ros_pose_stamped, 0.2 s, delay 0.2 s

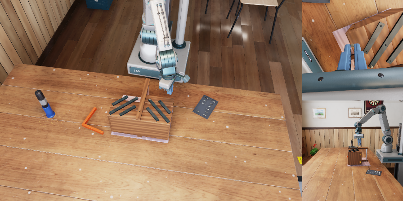R 423 172 1019, -8 10 -99, 96 -24 -11, 6. Base. Camera 1179 246 1937, -59 -13 -80, -22 98 0
pose: {position: {x: 0.4226, y: 0.1722, z: 1.0191}, orientation: {x: -0.789, y: -0.611, z: 0.001, w: 0.067}}
gripper: {position: 0.0060}
base: {forward: 0.0000, left: 0.0000, turn_left: 0.000}

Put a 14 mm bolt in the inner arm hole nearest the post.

pose: {position: {x: 0.4761, y: 0.0942, z: 1.0151}, orientation: {x: -0.756, y: -0.628, z: -0.130, w: 0.134}}
gripper: {position: 0.0000}
